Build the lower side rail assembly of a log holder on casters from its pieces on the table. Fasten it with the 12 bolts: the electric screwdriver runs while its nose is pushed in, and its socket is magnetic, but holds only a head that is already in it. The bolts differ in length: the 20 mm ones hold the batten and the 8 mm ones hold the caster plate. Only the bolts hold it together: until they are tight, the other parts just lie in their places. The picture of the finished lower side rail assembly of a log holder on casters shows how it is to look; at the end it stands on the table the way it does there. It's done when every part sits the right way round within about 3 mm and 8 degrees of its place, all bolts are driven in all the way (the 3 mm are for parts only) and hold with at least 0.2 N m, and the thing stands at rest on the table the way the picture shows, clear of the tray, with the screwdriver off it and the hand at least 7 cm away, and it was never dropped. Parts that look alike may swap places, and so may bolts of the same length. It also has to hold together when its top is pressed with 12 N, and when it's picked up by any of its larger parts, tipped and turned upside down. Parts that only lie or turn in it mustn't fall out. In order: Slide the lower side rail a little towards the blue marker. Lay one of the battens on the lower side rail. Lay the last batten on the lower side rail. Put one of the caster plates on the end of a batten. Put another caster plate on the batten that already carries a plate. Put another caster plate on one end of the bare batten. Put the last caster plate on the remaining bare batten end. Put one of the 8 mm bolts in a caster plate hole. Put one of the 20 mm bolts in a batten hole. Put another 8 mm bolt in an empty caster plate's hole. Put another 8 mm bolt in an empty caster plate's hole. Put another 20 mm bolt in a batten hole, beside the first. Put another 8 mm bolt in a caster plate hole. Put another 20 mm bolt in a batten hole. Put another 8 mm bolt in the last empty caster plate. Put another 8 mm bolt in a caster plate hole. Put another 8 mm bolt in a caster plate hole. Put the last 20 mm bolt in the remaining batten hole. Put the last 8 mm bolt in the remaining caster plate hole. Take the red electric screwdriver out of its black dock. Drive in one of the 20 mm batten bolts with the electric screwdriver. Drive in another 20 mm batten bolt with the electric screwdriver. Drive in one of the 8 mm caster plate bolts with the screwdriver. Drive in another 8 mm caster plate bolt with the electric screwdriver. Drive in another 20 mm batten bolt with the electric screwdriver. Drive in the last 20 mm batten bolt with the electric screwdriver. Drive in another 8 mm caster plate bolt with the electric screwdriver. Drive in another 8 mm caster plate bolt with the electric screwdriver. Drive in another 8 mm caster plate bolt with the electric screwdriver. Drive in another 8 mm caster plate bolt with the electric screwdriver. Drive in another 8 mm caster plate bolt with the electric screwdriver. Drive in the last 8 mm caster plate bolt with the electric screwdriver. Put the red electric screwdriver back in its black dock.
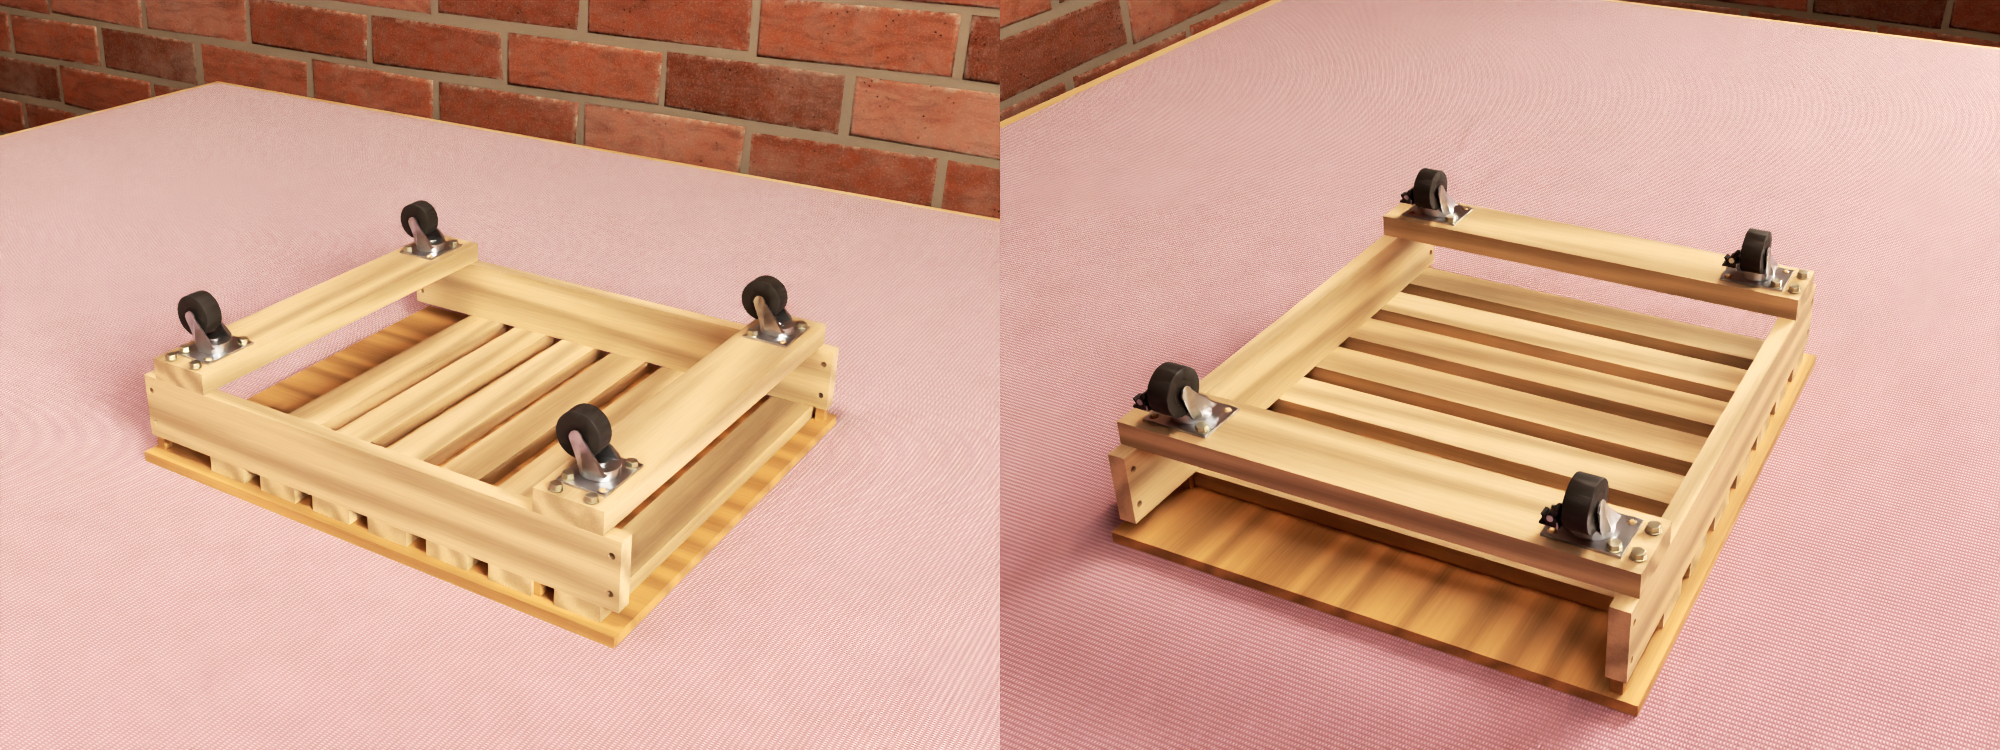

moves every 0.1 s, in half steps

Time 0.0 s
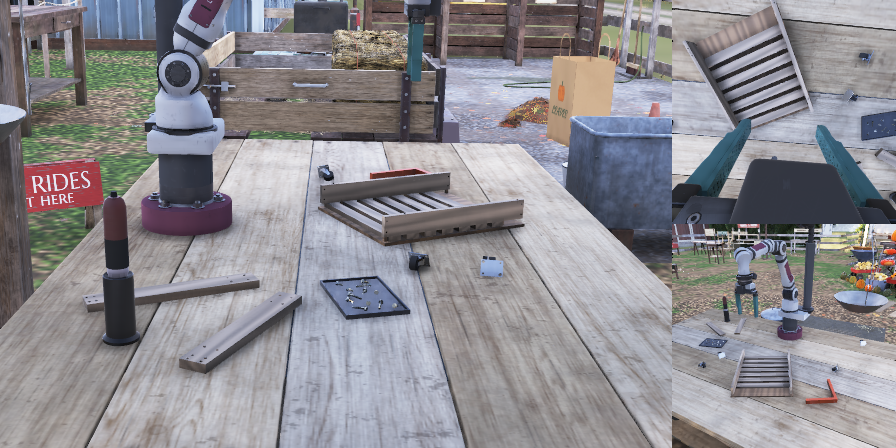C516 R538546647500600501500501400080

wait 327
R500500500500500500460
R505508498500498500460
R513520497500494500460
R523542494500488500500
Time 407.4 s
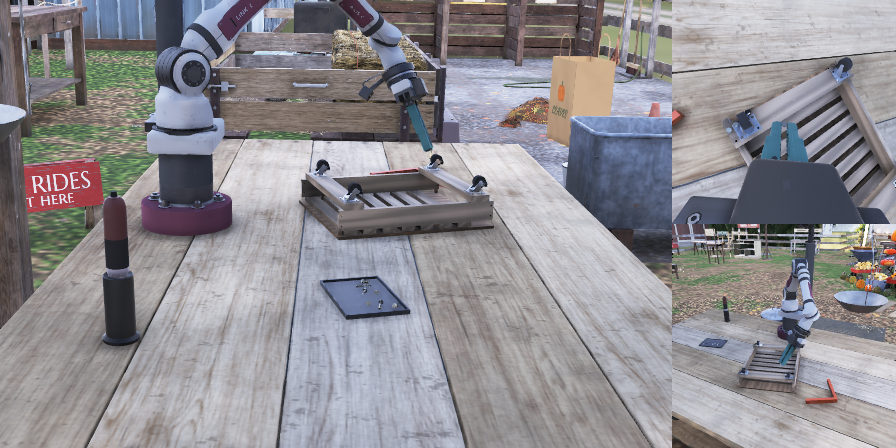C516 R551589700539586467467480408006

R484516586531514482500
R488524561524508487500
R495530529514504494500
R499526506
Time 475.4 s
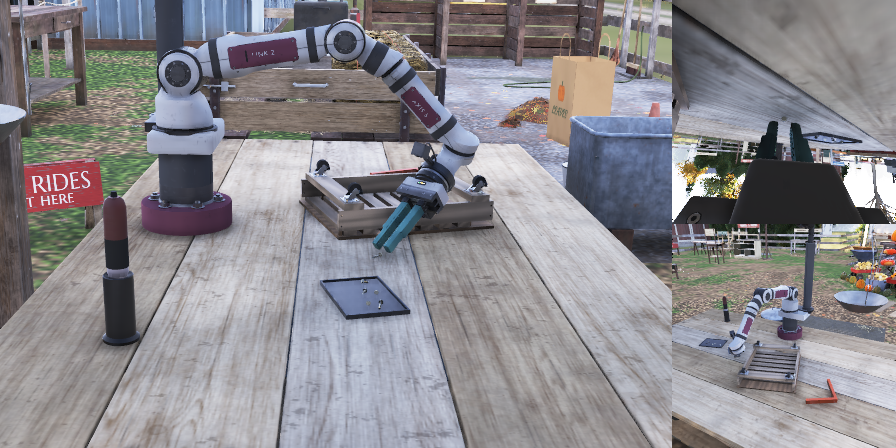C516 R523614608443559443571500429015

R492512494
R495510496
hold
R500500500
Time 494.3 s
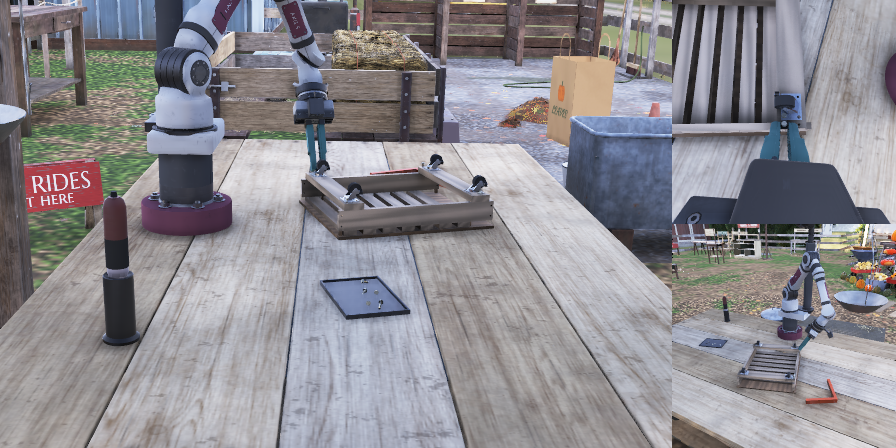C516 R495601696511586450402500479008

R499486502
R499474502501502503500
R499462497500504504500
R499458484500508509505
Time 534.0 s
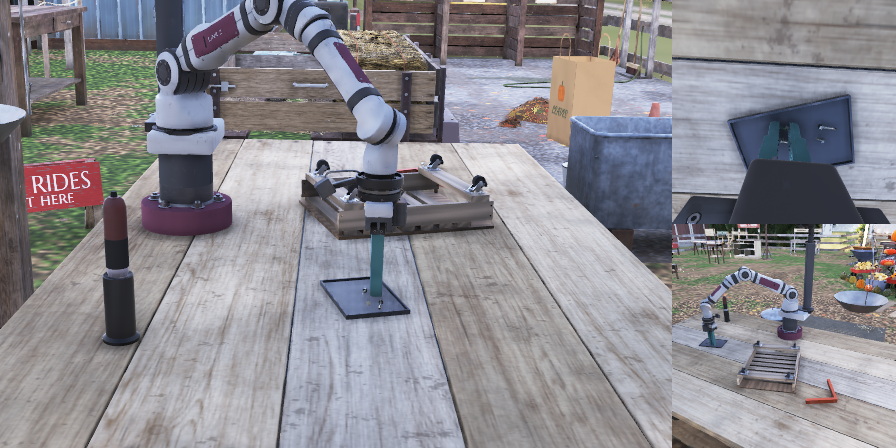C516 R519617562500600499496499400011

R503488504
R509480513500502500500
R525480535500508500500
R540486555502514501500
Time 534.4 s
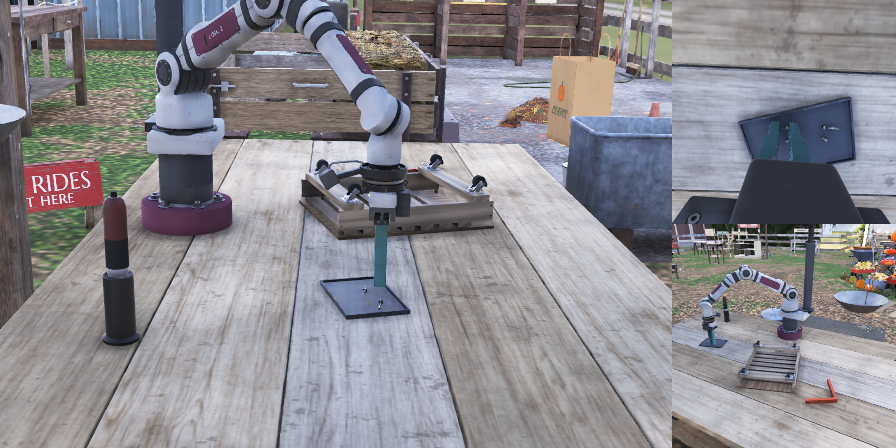C516 R520614564500600499495499400011

R551492569502518501500
R554496580501520498500
R551498587501520498500
R544498591503520499500
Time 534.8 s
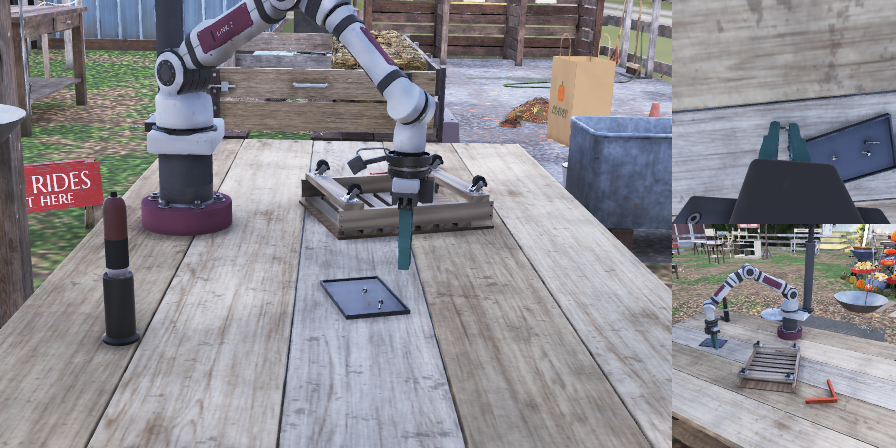C516 R532613582500600499480499402011

R541498594503520499500
R536500598503520499500
R531502604503520499500
R527504604501522498500
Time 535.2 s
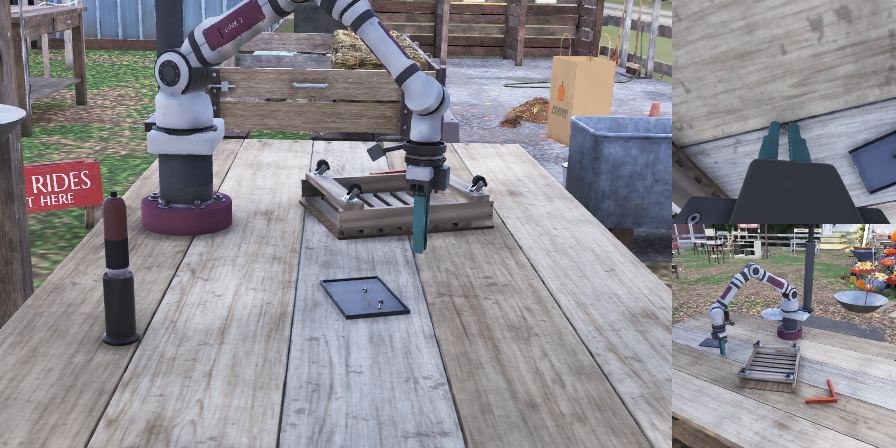C516 R539612600500600499467499406011

R521506602503522499500
R514508594503520499500
R505512572503516499500
R499516547503510499500
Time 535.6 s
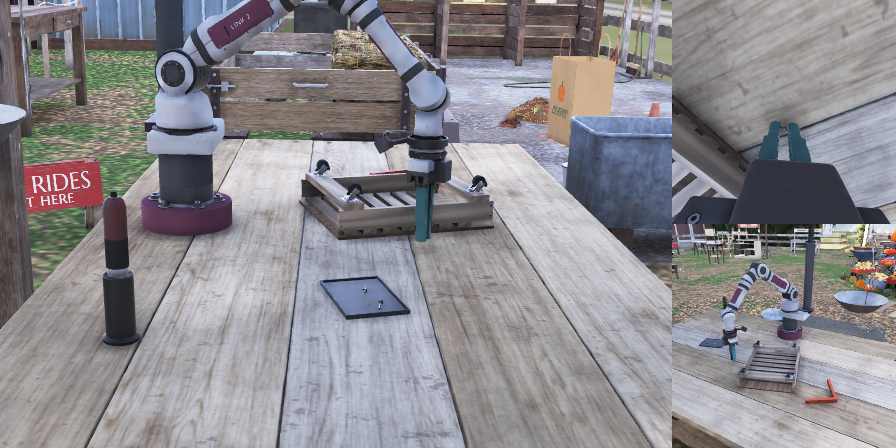C516 R542614621500600499453499412011

R499520524
R500520509502502501500
R501512503
hold
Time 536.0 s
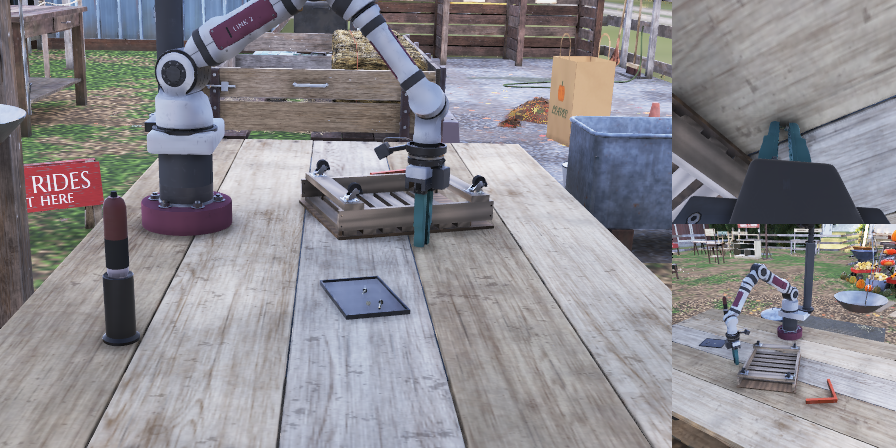C516 R542618625499600500450500413011

hold
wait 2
R498500499500500500514
R498500499500500500506
hold
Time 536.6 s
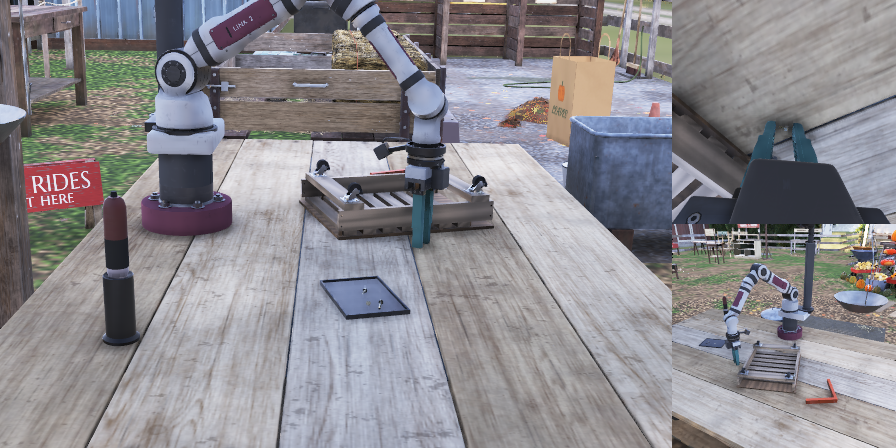C516 R542618625500600500450500413025

hold
hold
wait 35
R500498500
R497488501502504501500
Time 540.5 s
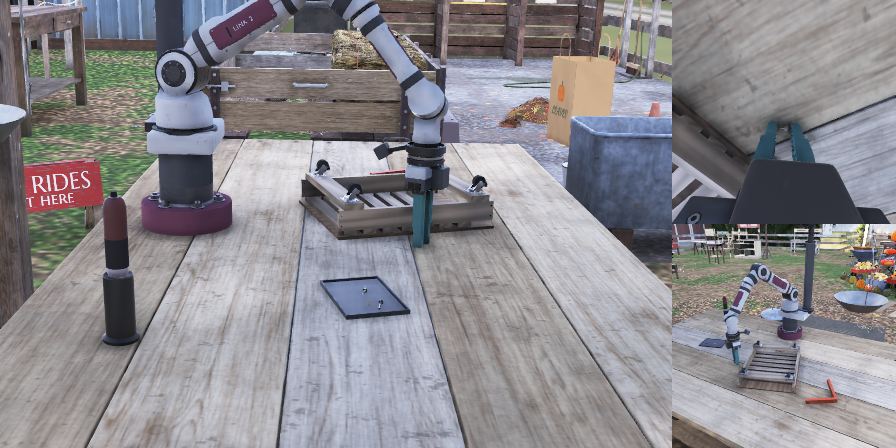C516 R542618625500600500450500413017

R489480499506510505503
R471482499517528511500
R454490502528546516500
R450496507533554519500
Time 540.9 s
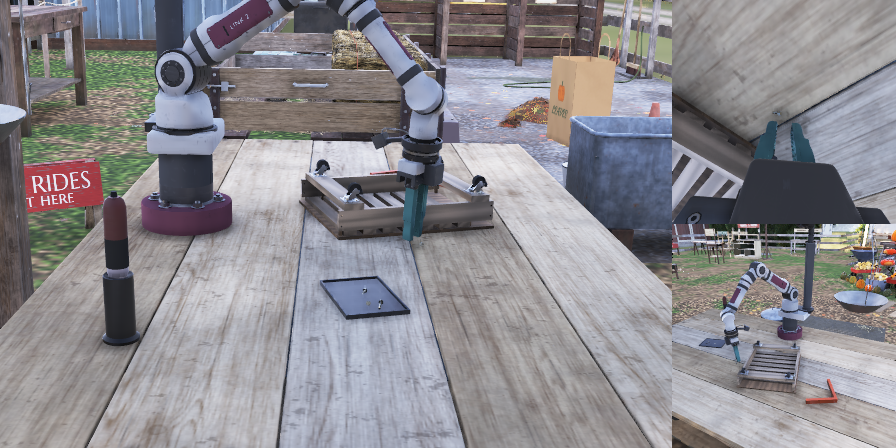C516 R536614625494599512434505425017

R457498510537556520503
R469498514539556519503
R480496514541556516495
R489496513542556514500
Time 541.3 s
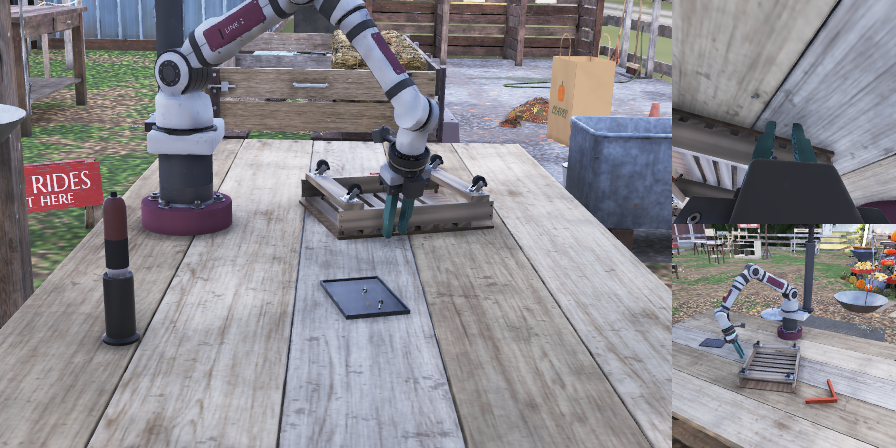C516 R530613628493590542409511461020

R497496510543556512500
R509494504543554508500
R517492497544554506500
R523492489543554503500
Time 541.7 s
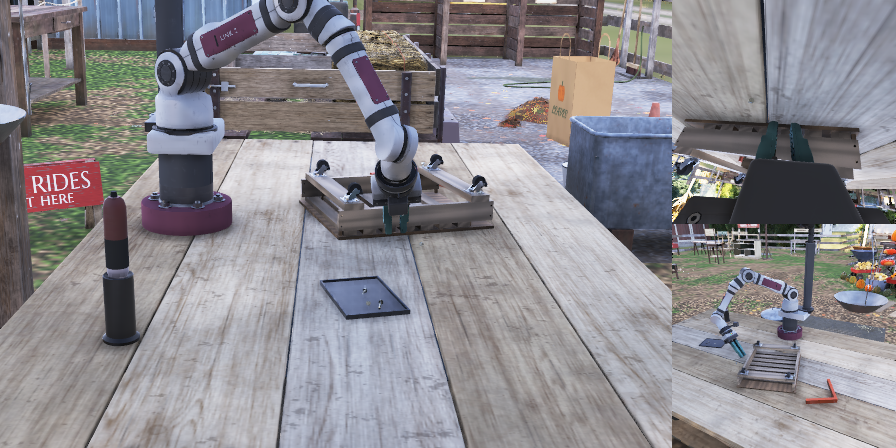C516 R531612629509572569401509504015

R528494478544554501500
R533492469544554497500
R534494468538550494500
R527504477526534497500
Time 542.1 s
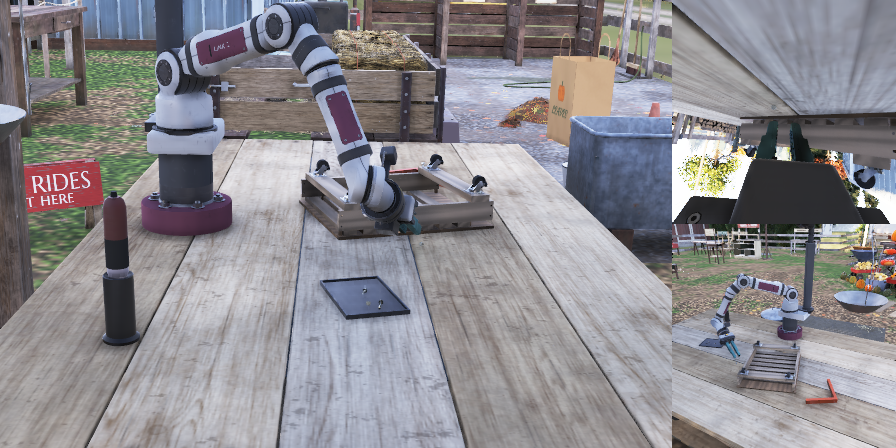C516 R538610623538548579410502543015

R517512493514518498500
R507508499505508498500
R503502499
hold
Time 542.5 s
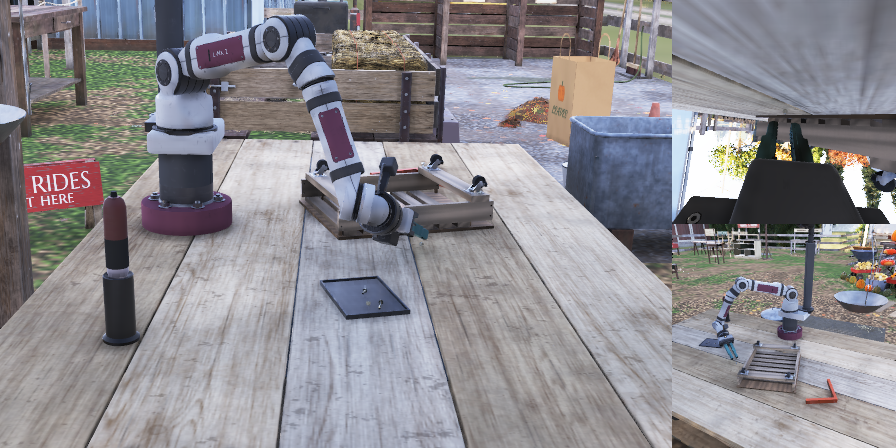C516 R541611622545543578413500550015

hold
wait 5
R502506505
R504512511
R506514514
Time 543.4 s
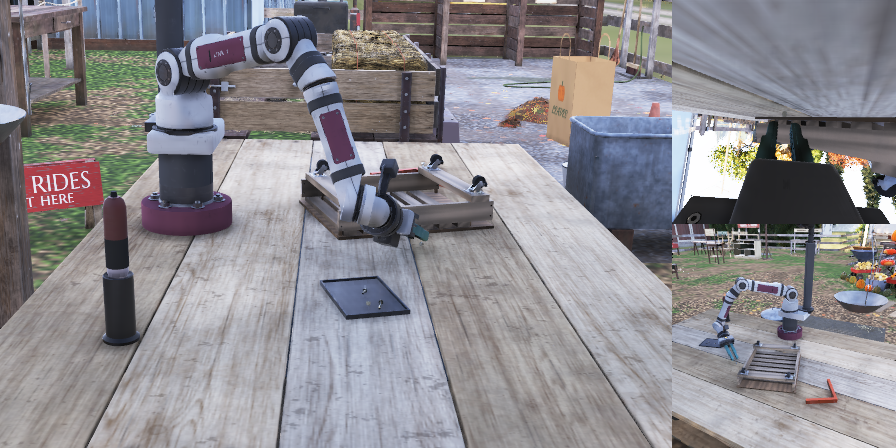C516 R541612623545543578413500550015

R507514512
R508514511
R506512510
R504508506
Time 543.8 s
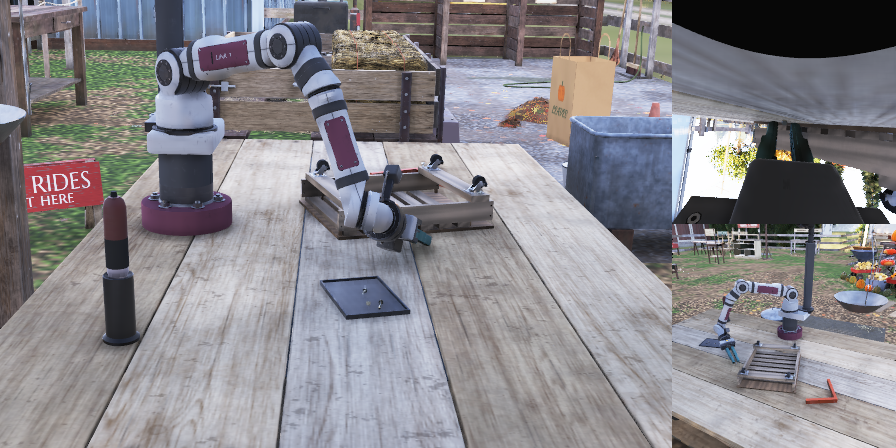C516 R543615625545543578413500550015

hold
hold
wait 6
R501498498
hold
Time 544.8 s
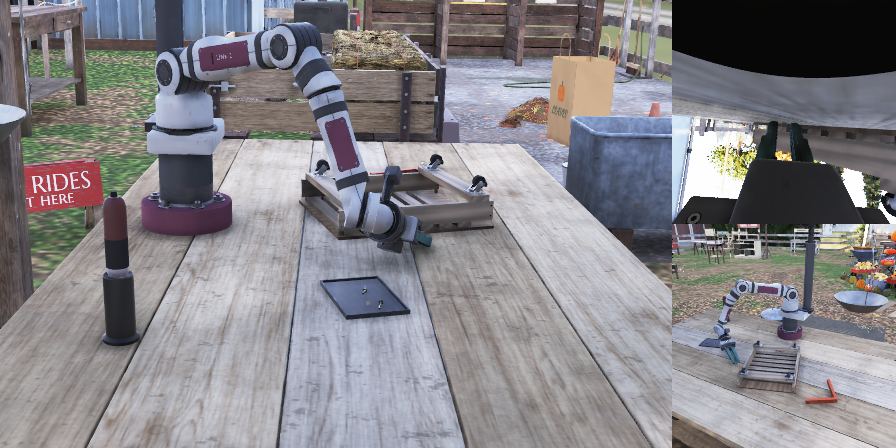C516 R543616625545543578413500550015

hold
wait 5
R500500500500500500492
hold
hold
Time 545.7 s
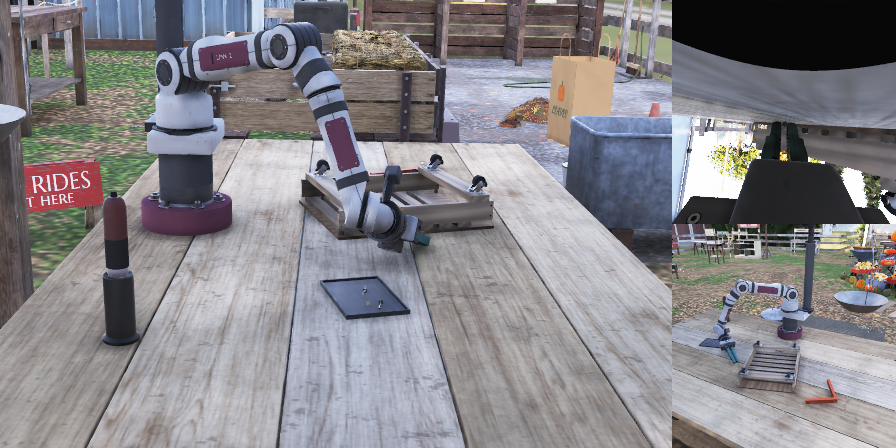C516 R543615625545543578413500550007

hold
R500500500500500500497
hold
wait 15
R499492502498498499500
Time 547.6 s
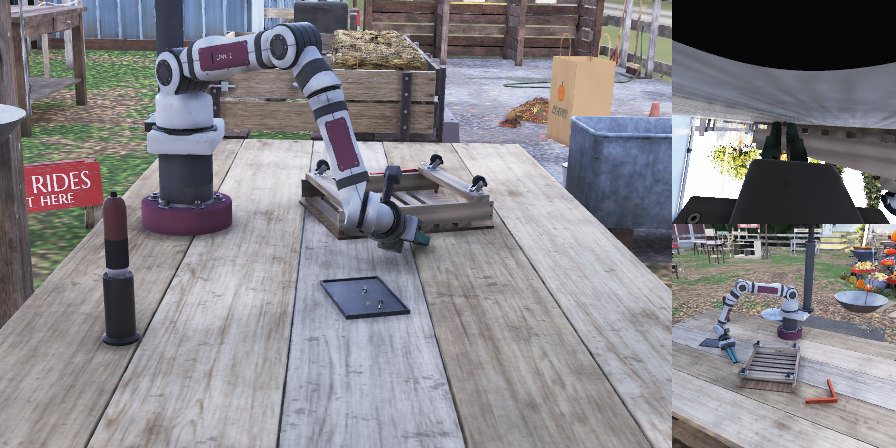C516 R543615625545543578413500550006

R499480502497494496500
R502474510486482487500
R506474519477466475500
R509476527471456468500
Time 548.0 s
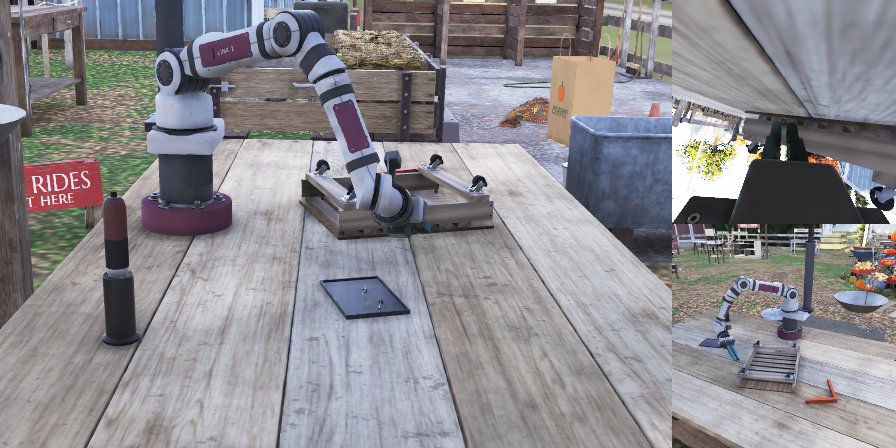C516 R543610628537547580407517533006

R509480527468452464500
R509484527469450463500
R508484524471450464500
R509484522473448464500
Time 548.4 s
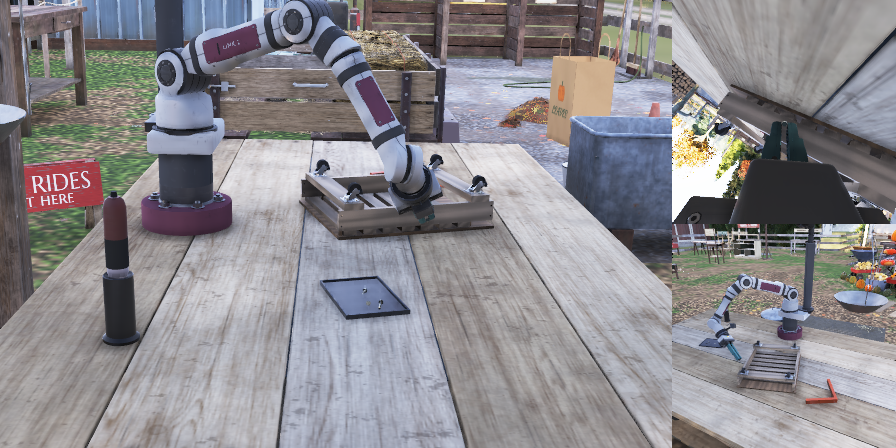C516 R545606634522557579411546492006

R510484521473448464500
R511486519476448463500
R511486519476448463500
R512484517476446463500
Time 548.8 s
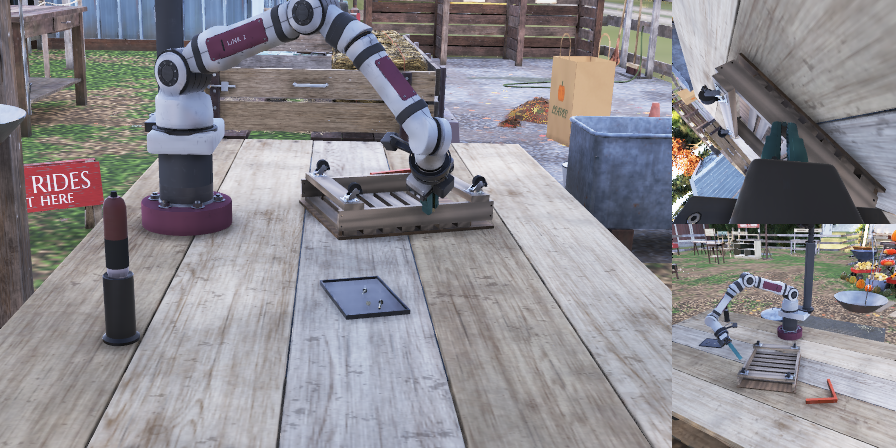C516 R547604638511566574433560456006

R514482516477446464500
R515480514479446465500
R514482513478444467500
R515484514478444467500
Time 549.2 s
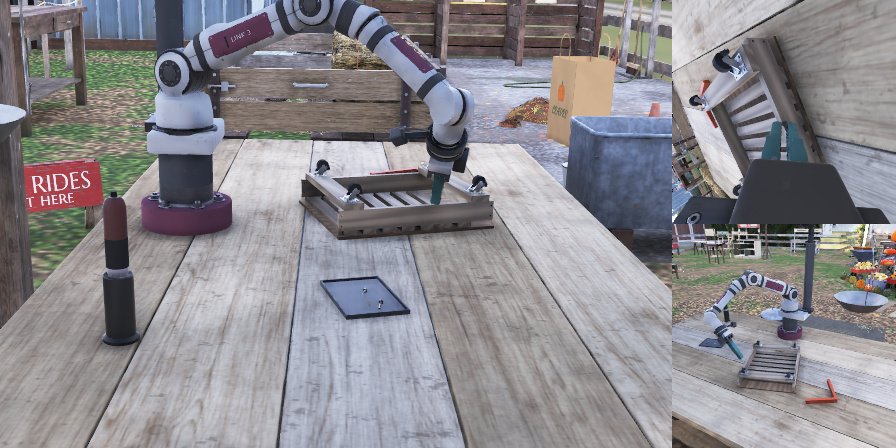C516 R550600641500578563481562424006

R517484515480444468500
R519484516482442469500
R522484515482442469500
R524484514482442469500
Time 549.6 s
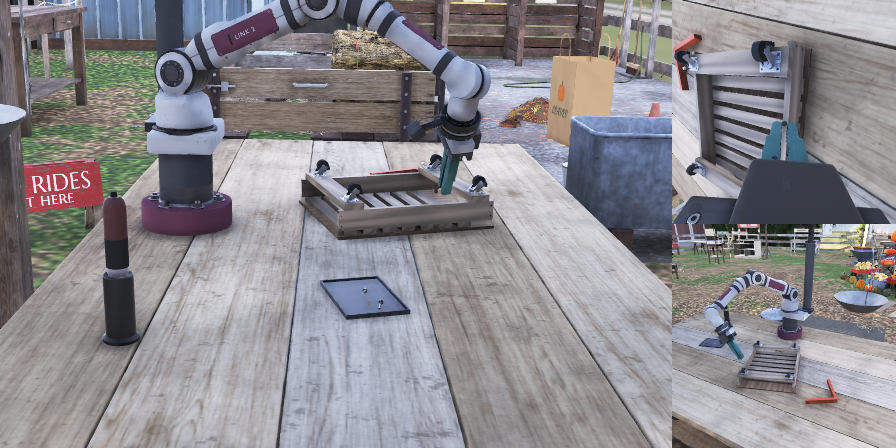C516 R554596645495586551529550418006

R525482512482442469500
R527482513481442471500
R527482513480442472500
R530480512482440473500
